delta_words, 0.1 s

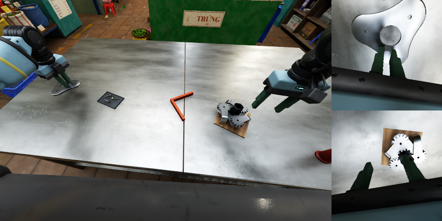R 343 311 236, 0 100 0, -97 0 24, 62. L -482 388 433, 0 100 0, 33 0 94, 13. Base. Camera 462, 0 82 58, 100 0 0

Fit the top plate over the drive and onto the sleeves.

R right 0 L up 9 tipaway 0 close 13 B500500500
